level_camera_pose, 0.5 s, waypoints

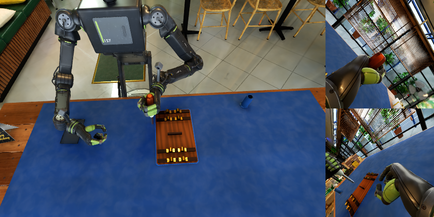R -277 699 312, 93 25 28, 30 -2 -95, 2, tips 18 35 107, 18 60 108, 6 44 74, -10 40 66, -21 39 59. L -115 526 324, -81 -9 -58, -59 10 80, 0, tips 35 -64 102, 20 -37 68, 5 -36 68, -9 -32 64, -22 -30 61. Base. Camera 824, -2 85 53, 100 2 0
R431675328593525528530498405002t500500500i500500500m500500500r500500500l500500500 L471632331419491442441510580000t500500500i500500500m500500500r500500500l500500500 B500500500

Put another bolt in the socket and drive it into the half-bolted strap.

R428674328581542541545500411002 L498647359425494434434512574000t500498499i501490490m500490490r498489489l500490485
